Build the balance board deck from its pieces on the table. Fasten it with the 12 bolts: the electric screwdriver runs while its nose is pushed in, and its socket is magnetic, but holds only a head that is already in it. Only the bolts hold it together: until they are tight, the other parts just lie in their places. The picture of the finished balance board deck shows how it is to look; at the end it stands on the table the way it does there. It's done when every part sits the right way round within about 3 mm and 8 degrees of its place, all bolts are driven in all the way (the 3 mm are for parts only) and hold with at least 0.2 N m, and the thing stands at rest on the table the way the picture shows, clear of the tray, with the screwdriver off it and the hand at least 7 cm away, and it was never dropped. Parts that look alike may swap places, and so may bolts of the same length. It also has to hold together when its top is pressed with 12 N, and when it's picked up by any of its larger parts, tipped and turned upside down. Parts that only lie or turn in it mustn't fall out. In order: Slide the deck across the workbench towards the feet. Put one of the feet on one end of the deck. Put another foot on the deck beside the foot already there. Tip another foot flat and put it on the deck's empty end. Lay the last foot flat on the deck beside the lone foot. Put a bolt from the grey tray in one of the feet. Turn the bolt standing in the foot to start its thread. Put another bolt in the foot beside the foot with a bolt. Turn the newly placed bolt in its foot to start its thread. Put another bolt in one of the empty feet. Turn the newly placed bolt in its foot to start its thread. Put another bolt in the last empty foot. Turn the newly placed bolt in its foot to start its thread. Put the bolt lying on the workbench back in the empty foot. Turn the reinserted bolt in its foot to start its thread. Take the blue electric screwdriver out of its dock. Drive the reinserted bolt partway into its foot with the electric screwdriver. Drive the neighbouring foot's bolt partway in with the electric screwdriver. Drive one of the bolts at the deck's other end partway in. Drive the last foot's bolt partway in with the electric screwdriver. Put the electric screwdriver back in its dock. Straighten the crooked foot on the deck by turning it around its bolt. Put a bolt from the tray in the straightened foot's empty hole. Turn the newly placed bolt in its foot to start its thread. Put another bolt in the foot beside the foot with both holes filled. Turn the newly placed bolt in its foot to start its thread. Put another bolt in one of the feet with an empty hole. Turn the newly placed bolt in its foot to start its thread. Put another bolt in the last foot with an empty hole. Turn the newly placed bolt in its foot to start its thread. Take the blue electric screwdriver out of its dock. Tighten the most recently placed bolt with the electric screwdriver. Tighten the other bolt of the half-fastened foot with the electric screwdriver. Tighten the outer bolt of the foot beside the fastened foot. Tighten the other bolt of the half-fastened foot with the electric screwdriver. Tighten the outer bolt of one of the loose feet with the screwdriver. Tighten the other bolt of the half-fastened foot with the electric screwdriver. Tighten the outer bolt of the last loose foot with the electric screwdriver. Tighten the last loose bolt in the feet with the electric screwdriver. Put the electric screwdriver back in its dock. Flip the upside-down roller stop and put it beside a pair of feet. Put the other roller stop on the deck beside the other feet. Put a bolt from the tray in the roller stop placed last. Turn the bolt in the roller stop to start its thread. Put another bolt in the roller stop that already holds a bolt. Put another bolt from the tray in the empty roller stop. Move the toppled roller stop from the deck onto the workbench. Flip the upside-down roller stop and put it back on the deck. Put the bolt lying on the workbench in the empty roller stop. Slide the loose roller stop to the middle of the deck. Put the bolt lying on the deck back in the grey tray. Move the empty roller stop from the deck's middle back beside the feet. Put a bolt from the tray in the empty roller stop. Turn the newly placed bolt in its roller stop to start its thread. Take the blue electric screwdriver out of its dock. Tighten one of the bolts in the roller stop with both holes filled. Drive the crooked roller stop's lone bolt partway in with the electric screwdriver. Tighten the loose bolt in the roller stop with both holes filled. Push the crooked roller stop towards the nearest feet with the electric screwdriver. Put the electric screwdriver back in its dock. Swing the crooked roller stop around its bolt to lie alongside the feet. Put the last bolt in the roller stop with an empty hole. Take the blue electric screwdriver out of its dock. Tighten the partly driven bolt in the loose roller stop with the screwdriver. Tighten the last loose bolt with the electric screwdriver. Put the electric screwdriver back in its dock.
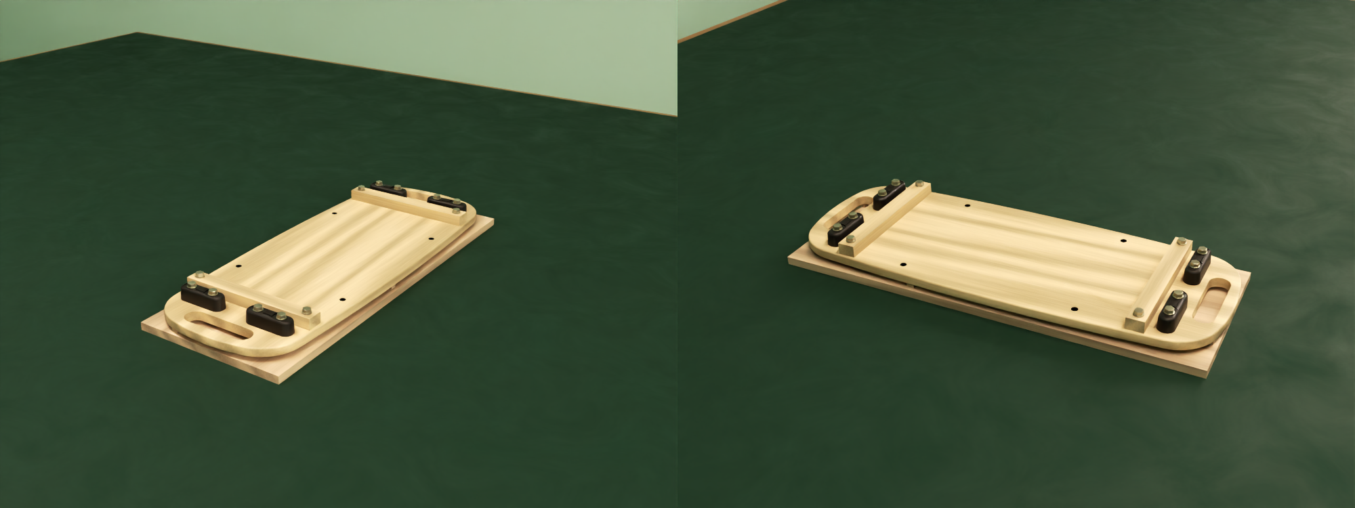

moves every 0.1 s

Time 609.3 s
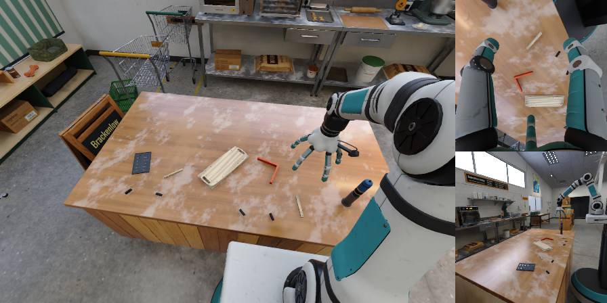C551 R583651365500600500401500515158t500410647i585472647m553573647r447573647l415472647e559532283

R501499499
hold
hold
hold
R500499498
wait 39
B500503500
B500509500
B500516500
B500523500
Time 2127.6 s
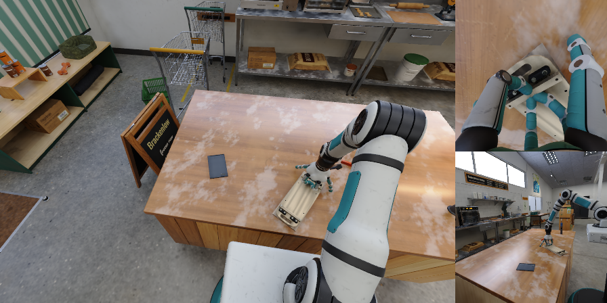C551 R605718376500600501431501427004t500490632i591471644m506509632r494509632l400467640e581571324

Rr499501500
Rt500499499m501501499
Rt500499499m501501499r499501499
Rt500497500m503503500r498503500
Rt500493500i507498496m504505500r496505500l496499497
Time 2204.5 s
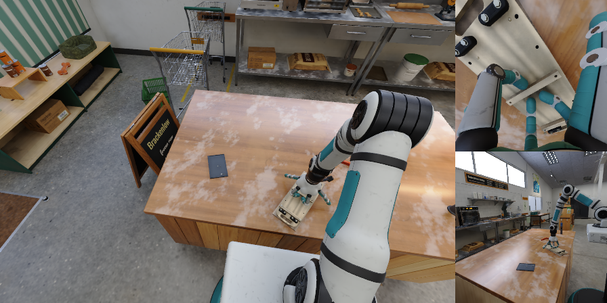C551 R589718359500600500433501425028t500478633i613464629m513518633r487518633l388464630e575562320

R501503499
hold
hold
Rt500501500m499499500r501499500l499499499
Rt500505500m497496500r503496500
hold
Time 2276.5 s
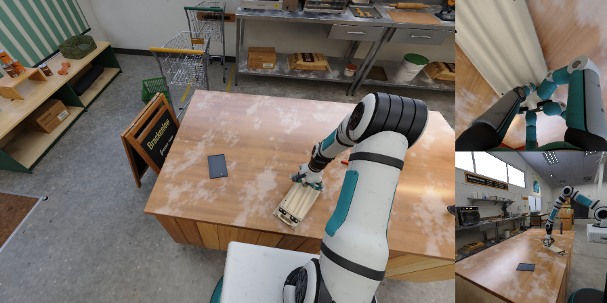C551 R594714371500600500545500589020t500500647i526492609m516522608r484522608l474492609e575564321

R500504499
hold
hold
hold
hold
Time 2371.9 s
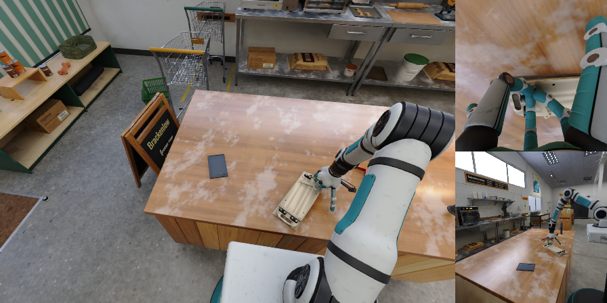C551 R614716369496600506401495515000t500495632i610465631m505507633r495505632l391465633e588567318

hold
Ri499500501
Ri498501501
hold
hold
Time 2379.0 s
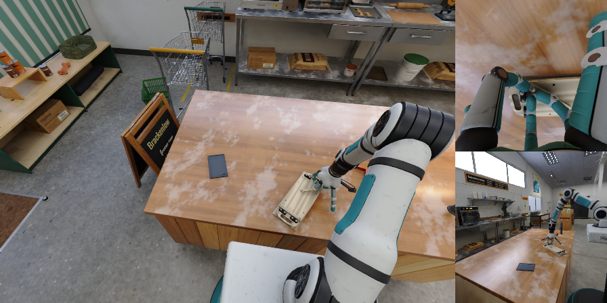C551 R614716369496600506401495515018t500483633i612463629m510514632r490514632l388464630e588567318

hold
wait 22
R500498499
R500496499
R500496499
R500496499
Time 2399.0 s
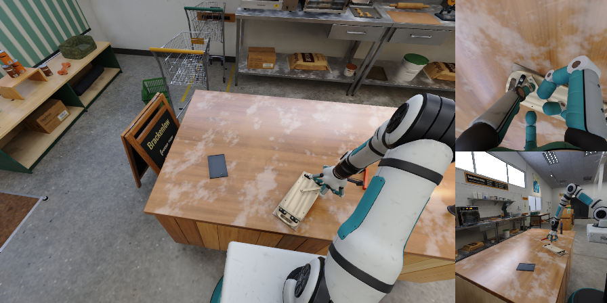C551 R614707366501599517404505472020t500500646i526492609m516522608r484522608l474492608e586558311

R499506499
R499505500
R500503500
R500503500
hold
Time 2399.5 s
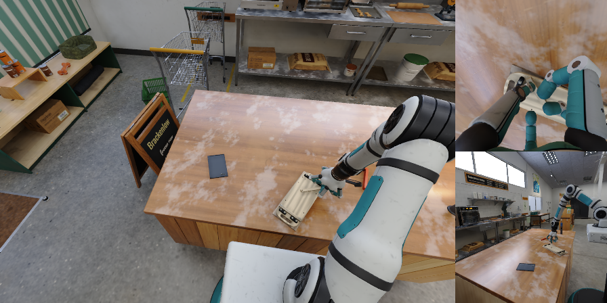C551 R614710366500599517404505472020t500500646i526492609m516522608r484522608l474492608e586560313

hold
R500499499
hold
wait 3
R500500499499500500500
hold
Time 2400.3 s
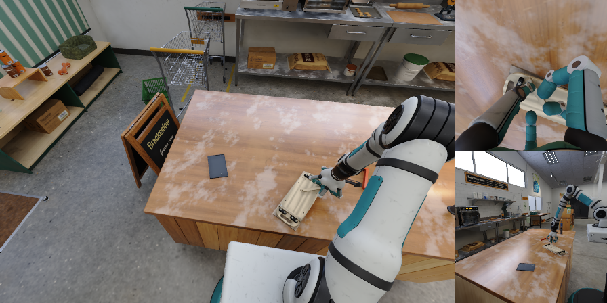C551 R614711366500599516404505472020t500500646i526492609m516522608r484522608l474492608e587560313

hold
hold
hold
hold
hold
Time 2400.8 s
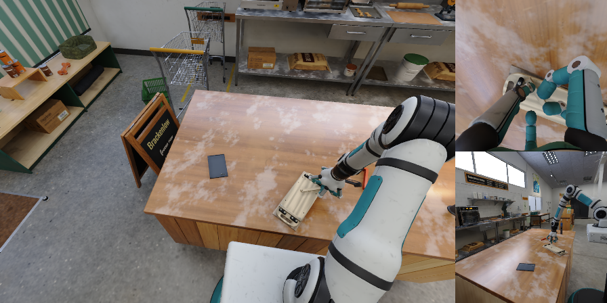C551 R614711366501599516404505472020t500500646i526492609m516522608r484522608l474492608e587560313

hold
R501500500
hold
hold
hold
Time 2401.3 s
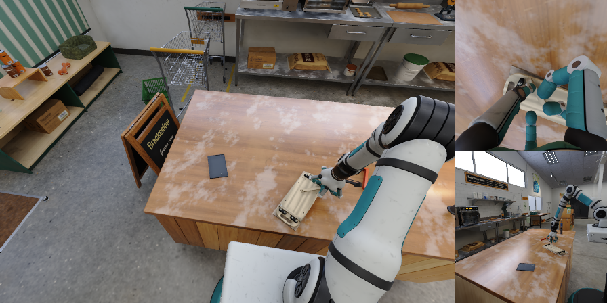C551 R614711366501599516404505472020t500500646i526492609m516522608r484522608l474492608e587560313

hold
hold
hold
hold
hold
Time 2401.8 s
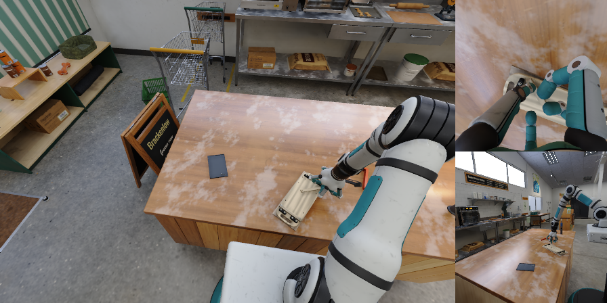C551 R614711366501599516404505472020t500500646i526492609m516522608r484522608l474492608e587560313

hold
hold
hold
hold
hold
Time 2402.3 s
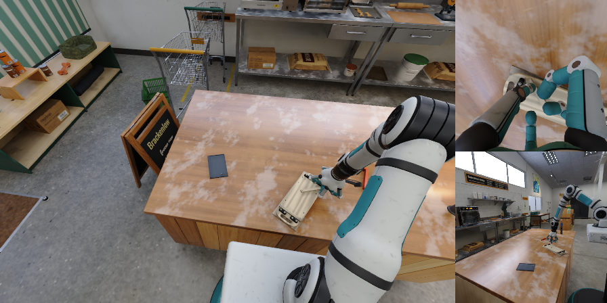C551 R614711366501599516404505472020t500500646i526492609m516522608r484522608l474492608e587560313

hold
hold
hold
hold
hold
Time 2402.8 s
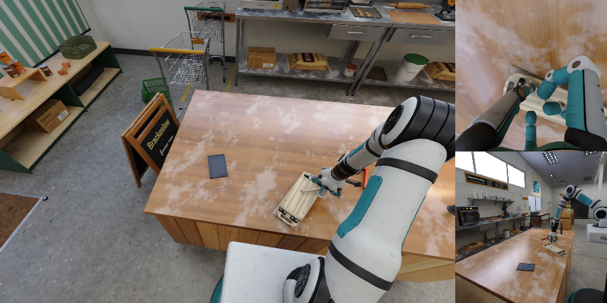C551 R614711366501599516404505472020t500500646i526492609m516522608r484522608l474492608e587560313

hold
hold
hold
hold
hold
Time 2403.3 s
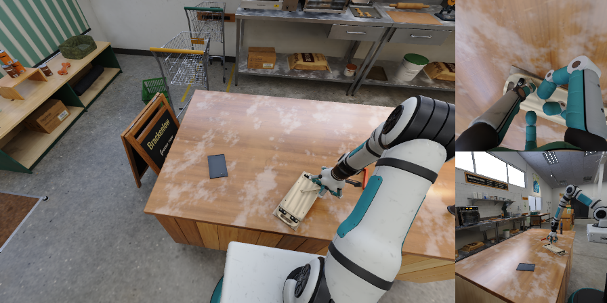C551 R614711366501599516404505472020t500500646i526492609m516522608r484522608l474492608e587560313

hold
hold
hold
hold
hold
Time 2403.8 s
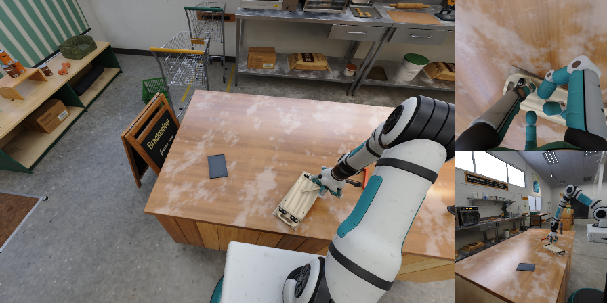C551 R614711366501599516404505472020t500500646i526492609m516522608r484522608l474492608e587560313

hold
hold
hold
hold
hold
hold
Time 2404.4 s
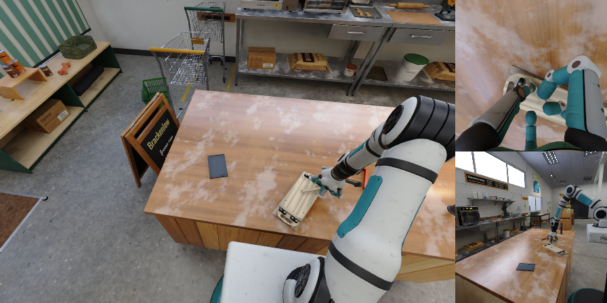C551 R614711366501599516404505472020t500500646i526492609m516522608r484522608l474492608e587560313

hold
hold
hold
hold
hold
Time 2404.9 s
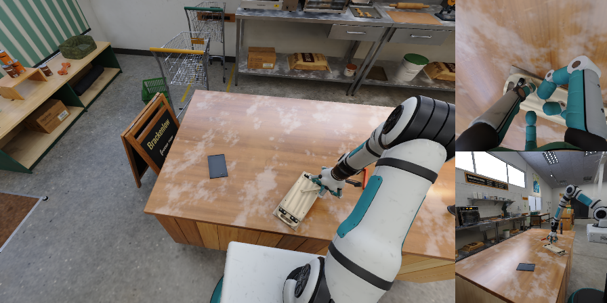C551 R614711366501599516404505472020t500500646i526492609m516522608r484522608l474492608e587560313

hold
hold
hold
hold
hold
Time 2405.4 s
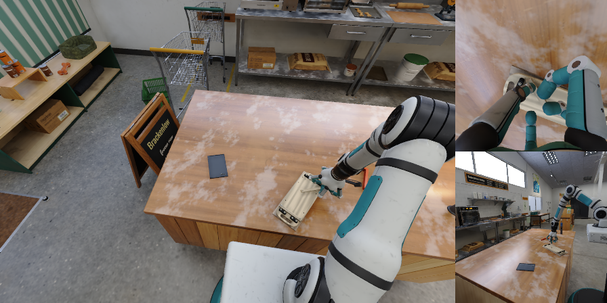C551 R614711366501599516404505472020t500500646i526492609m516522608r484522608l474492608e587560313

hold
hold
hold
hold
hold
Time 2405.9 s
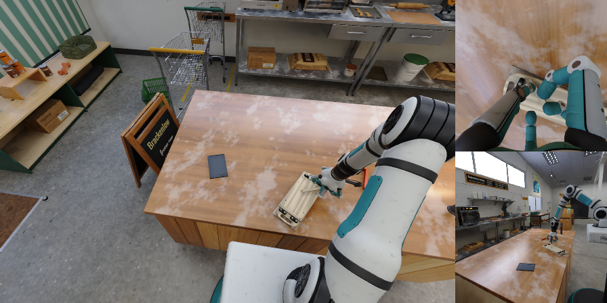C551 R614711366501599516404505472020t500500646i526492609m516522608r484522608l474492608e587560313

hold
hold
hold
hold
hold
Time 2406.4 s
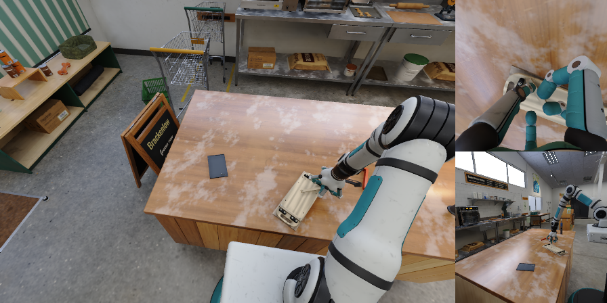C551 R614711366501599516404505472020t500500646i526492609m516522608r484522608l474492608e587560313

R500500500
hold
hold
R500500500499500500500
R500500500498500500500
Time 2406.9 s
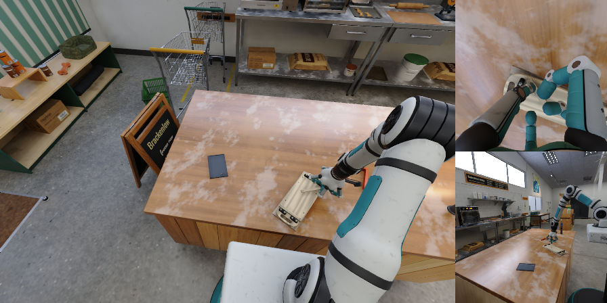C551 R614711367501599515404505472020t500501646i526492609m516522608r484522608l474492608e587561313

R499499500497500500500
R499499500497500500500
R500499501498500500500
R501499500498500500500
R500499500498500500500
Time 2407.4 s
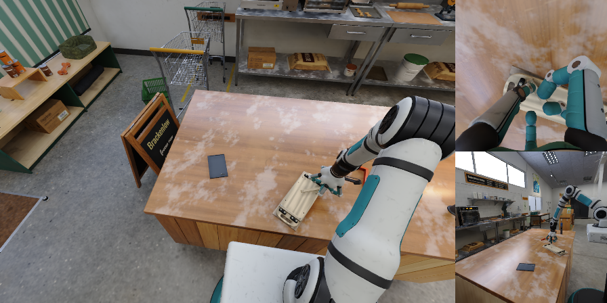C551 R614711367501599510404503472020t500500646i526492609m516522608r484522608l474492608e586561314

R499500500498500500500
R499500500498500500500
R500499500
hold
hold
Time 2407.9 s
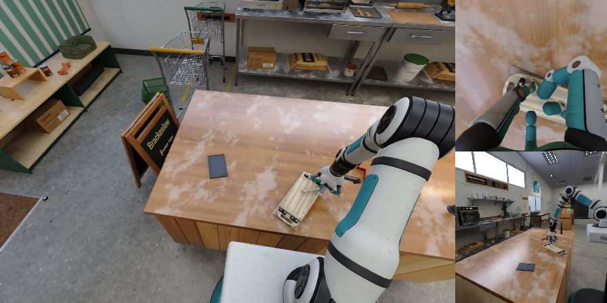C551 R614711367501600508404503472020t500500646i526492609m516522608r484522608l474492608e586562315

hold
hold
hold
hold
hold
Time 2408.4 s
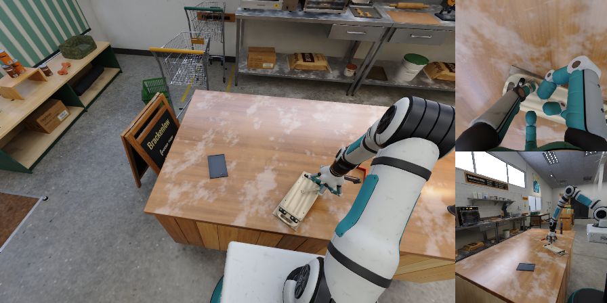C551 R614711367501600508404503472020t500500646i526492609m516522608r484522608l474492608e586562315

hold
hold
hold
hold
hold
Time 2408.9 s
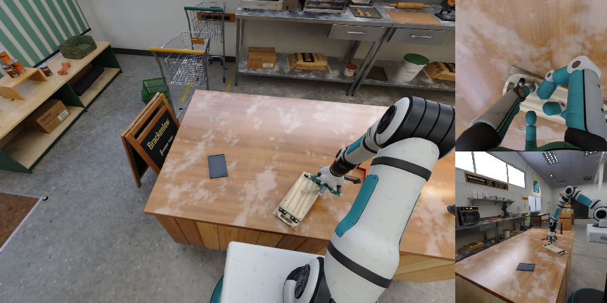C551 R614711367501600508404503472020t500500646i526492609m516522608r484522608l474492608e586562315

hold
hold
hold
hold
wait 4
R500499500499500500500
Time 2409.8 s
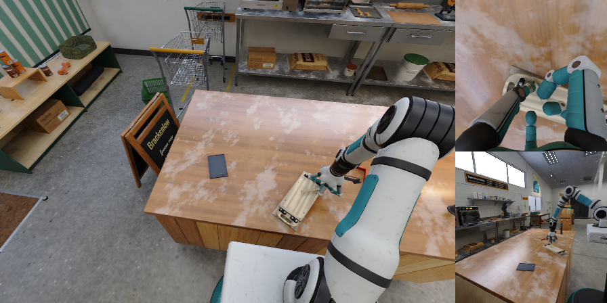C551 R614711367501600508404503472020t500500646i526492609m516522608r484522608l474492608e586562315

R500499501498500500500
R500499501498500500500
R500499501498500500500
R500499500498500500500
R500499500498500500500
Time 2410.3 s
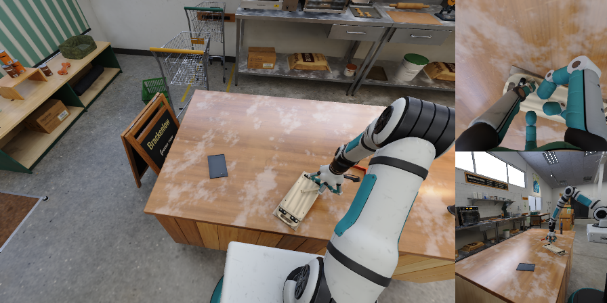C551 R614711368500600504404502472020t500500646i526492609m516522608r484522608l474492608e585563316

R500499500498500500500
R500500501498500501500
R500500501498500500500
R500500500498500500500
R500499499
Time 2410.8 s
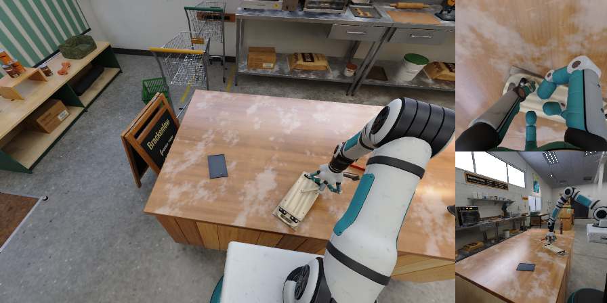C551 R614711368500600500404500472020t500500646i526492609m516522608r484522608l474492608e585564317

hold
hold
hold
hold
hold
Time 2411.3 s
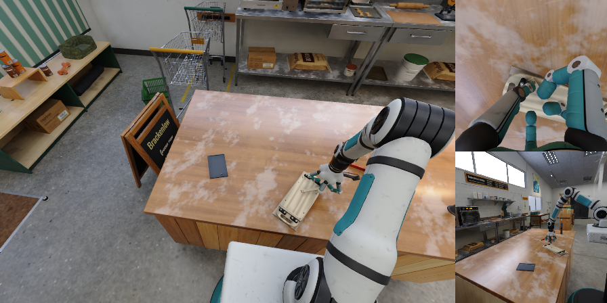C551 R614711368500600500404500472020t500500646i526492609m516522608r484522608l474492608e585565317

hold
hold
hold
hold
hold
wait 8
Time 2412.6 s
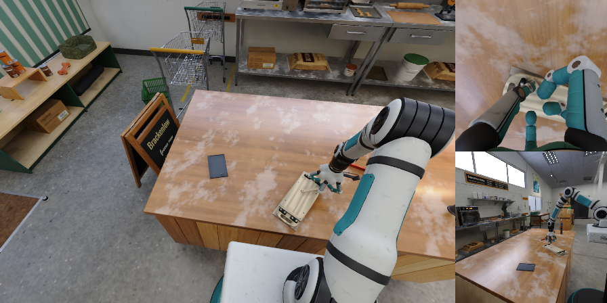C551 R614711368500600500404500472020t500500646i526492609m516522608r484522608l474492608e585565317

hold
hold
hold
hold
hold
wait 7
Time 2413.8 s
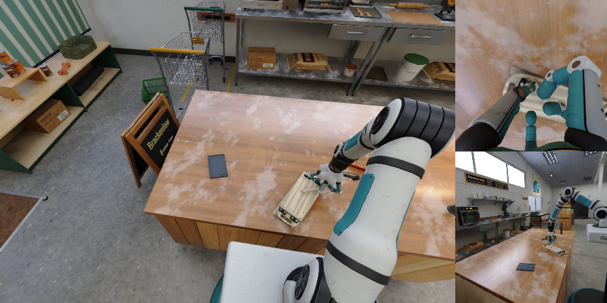C551 R614711368500600500404500472020t500500646i526492609m516522608r484522608l474492608e585565317

hold
hold
hold
hold
hold
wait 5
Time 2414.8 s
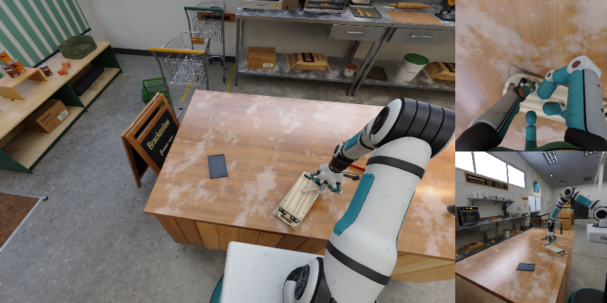C551 R614711368500600500404500472020t500500646i526492609m516522608r484522608l474492608e585565317

hold
hold
hold
hold
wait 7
R500498500
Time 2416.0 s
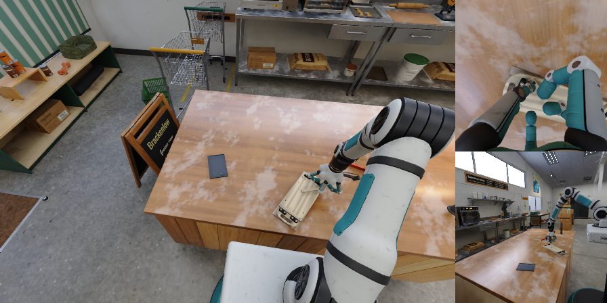C551 R614711368500600500404500472020t500500646i526492609m516522608r484522608l474492608e585565317

R500496500
R499493500
R499490500
R497487501500503500500
R495486503500508500500
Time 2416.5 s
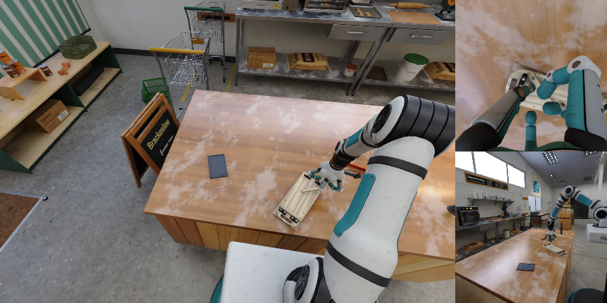C551 R613706369500600500403500475020t500500646i526492609m516522608r484522608l474492608e584562316

R491488509500515500500
R486494516500523500500
R487497516500523500500
R491499510500516500500
R495499504500508500500
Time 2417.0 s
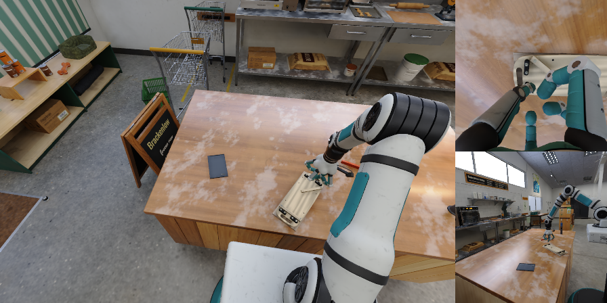C551 R608704376500600500400500508020t500500646i526492609m516522608r484522608l474492608e580562317

hold
hold
hold
hold
hold
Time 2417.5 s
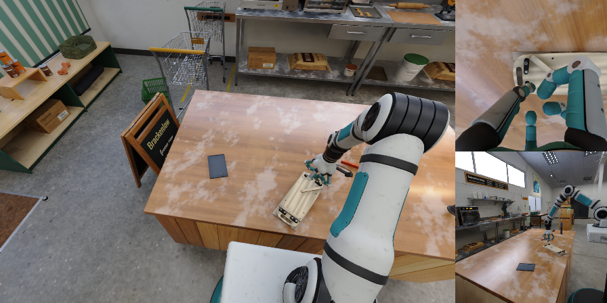C551 R607704376500600500400500509020t500500646i526492609m516522608r484522608l474492608e580562318

hold
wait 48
Rt500491504i504499509m501502508r499502508l496499509
Rt500464510i525492530m509513527r491512527l475492530
Rt500440508i560480533m524534538r476534538l440480533
Rt500429499i574476516m534547529r466546529l425476516
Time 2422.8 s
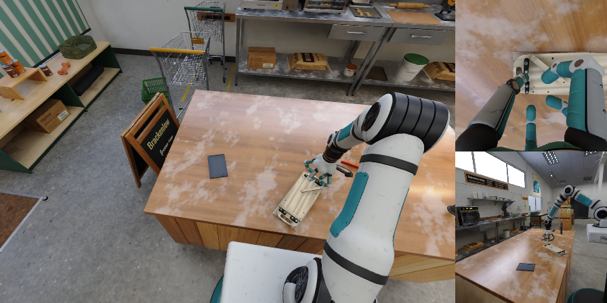C551 R607704376500600500400500509059t500468656i547485637m524533634r476533634l453485637e580562318

Rt500443491i562480495m527536513r474537513l438480495
Rt500467491i536488485m514519501r486519501l464488485
Rt500485495i515495490m506507499r495507499
Rt500495498i506498495m503505499r496505499l494498495
Rt500497499
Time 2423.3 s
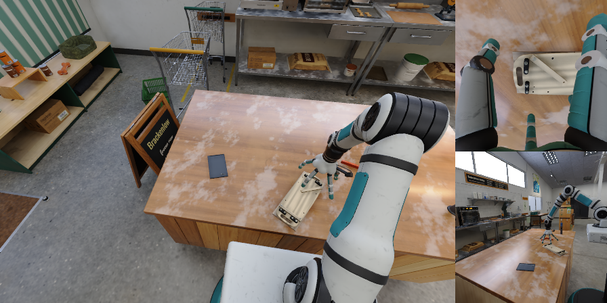C551 R607704376500600500400500509158t500411647i612464630m552571647r449571647l388463630e580562318

Rt500503500m499500500r500500499l499500499
Rt500507500m497496500r503495500
Rt500511500m495493500r505492500
Rt500511500m494492500r506492500
Rt500509500m494491500r506491500
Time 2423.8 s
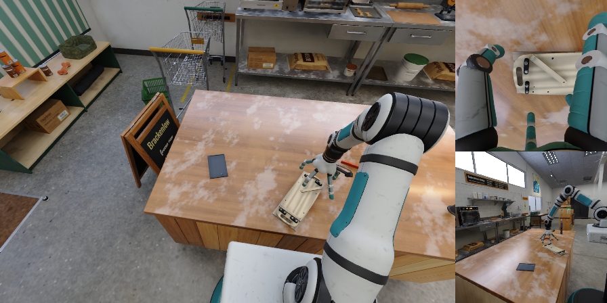C551 R607704376500600500400500509144t500421647i612463630m547566647r452565647l387463629e580562318

Rt500506500m494491500r507491500
Rt500504500m494491500r507491500
Rt500504500m494491500r507491500
Rt500506500m494491500r507491500
Rt500507500m494491500r507491500
